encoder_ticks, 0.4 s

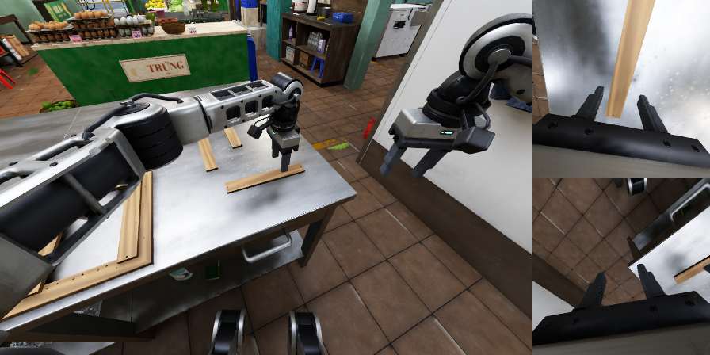R joints 83 63 -69 115 -87 105 56, 389 -271 931, 0 0 -100, 7 100 0, 54. L joints 82 -3 -84 51 -101 90 -15, 532 -28 821, 0 0 -100, 93 38 0, 58. Torso joints 324. Base. Head 1 48. Camera 119 2 1196, 67 2 -74, 3 -100 0
2994,2764,1258,3361,1062,3238,2686,54,2976,2019,1090,2626,902,3068,1881,58,324,0,0,2048,2065,2590

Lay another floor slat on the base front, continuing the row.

2994,2764,1258,3361,1062,3238,2686,54,2956,2023,1080,2628,893,3046,1880,58,324,0,0,2048,2065,2589
